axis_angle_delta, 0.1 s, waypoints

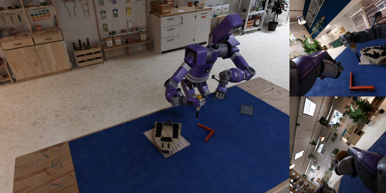R 485 -391 299, 19 97 13, 97 -20 10, 0, tips 36 63 103, 20 35 71, 6 34 70, -9 31 66. L 469 -280 222, 18 -37 -91, -69 62 -38, 0, tips 35 -65 102, 21 -42 64, 5 -40 64, -10 -38 58. Base. Camera 1395 -1263 1104, -77 34 -54, 43 90 -5

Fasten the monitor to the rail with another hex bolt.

right position: 0.1 0.1 0.0; rotation: -0.99 -0.04 0.09 0.8; thumb: -0.2 0.3 -0.1; index: 0.2 0.9 -1.3; middle: 0.0 0.9 -1.2; ring: -0.1 1.0 -1.3
left position: 0.0 0.0 0.0; rotation: 0.48 0.52 -0.71 0.7; thumb: 0.0 -0.1 0.0; index: 0.0 0.0 0.1; middle: 0.0 0.0 0.0; ring: 0.0 0.0 0.1
base: 0.1 -6.7 0.1
